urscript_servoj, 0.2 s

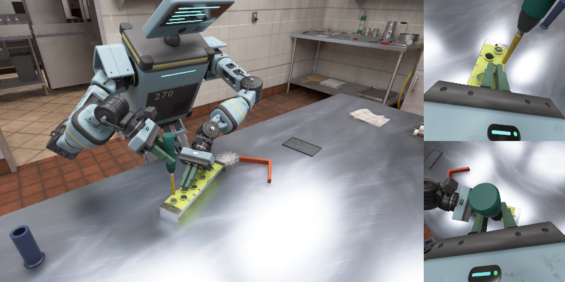R joints 70 48 -17 109 78 -82 -15, 567 -264 188, 46 55 -70, 77 -64 0, 29. L joints 109 -1 -102 77 37 -25 -128, 567 -221 64, 43 -74 -52, -87 -50 0, 7. Torso joints 353. Base. Camera 1145 -542 601, -70 52 -49, 60 80 0
servoj([1.2256, 0.8379, -0.3004, 1.9069, 1.3632, -1.4226, -0.2573]) # right
rq_move(188) # right
servoj([1.9099, -0.0092, -1.7855, 1.3463, 0.6506, -0.4333, -2.2415]) # left
rq_move(239) # left
set_torso([0.353])
set_base([0.000, 0.000, 0.0000])

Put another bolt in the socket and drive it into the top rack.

servoj([1.2340, 0.8627, -0.3364, 1.9035, 1.3757, -1.3871, -0.2540]) # right
rq_move(255) # right
servoj([1.9124, -0.0124, -1.7948, 1.3399, 0.6639, -0.4317, -2.2458]) # left
rq_move(235) # left
set_base([0.000, 0.000, 0.0001])
